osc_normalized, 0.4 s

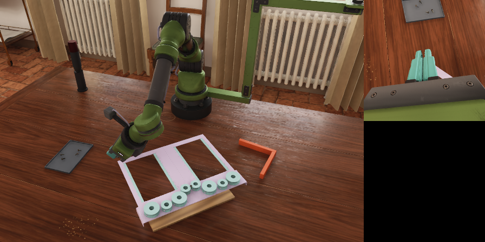R 462 -78 878, -17 -67 -73, -98 3 20, 6. Camera 1028 359 1478, -76 -30 -58, -35 93 -1

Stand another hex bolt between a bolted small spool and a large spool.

[0.022, 0.564, 0.011, -0.317, -0.040, 0.083, 0.87]
